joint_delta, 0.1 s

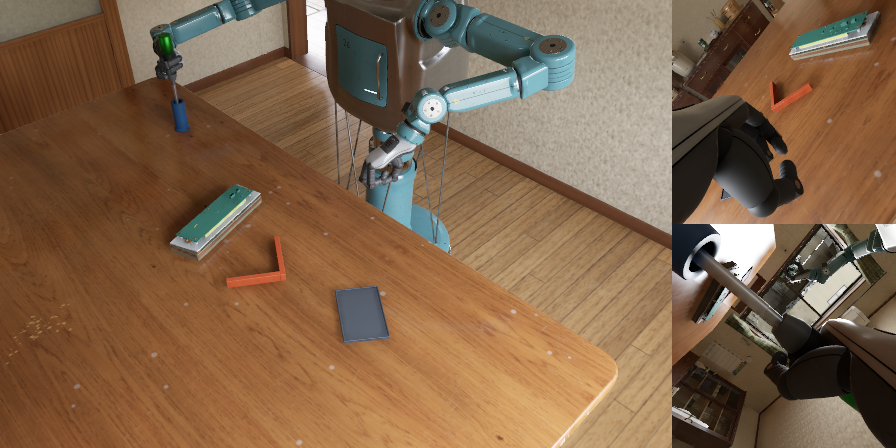R joints 36 61 -28 70 -17 67 -5, 579 -368 211, 91 42 1, -42 90 11, 0, tips 35 64 103, 20 38 66, 5 38 65. L joints 48 94 -53 127 66 -43 30, 431 367 141, 0 0 -100, -96 26 0, 2, tips 17 -34 106, 18 -60 108, 6 -43 74. Torso joints 255. Base. Camera 1307 1197 1044, -51 -57 -64, -74 67 -1

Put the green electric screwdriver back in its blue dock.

R498493497488497507493500t500501499i502509490m501508493 L500500500500500500500499t500500500i500501500m500500500 B500500500
